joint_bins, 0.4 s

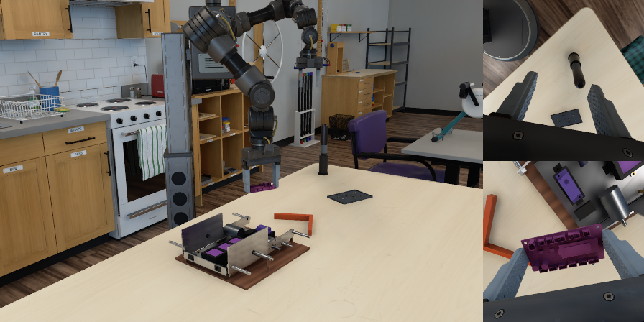R joints 77 101 -126 104 -42 -8 -24, 177 -636 167, 1 0 -100, -92 -39 0, 89. L joints 110 13 -109 110 -70 13 92, 470 93 399, 0 0 -100, 100 -7 0, 62. Torso joints 910. Base. Camera 36 -1971 602, 6 96 -26, 100 -6 -2

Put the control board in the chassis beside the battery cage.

107 134 112 86 165 165 60 185 126 128 127 128 129 126 128 143 132 128 128 128
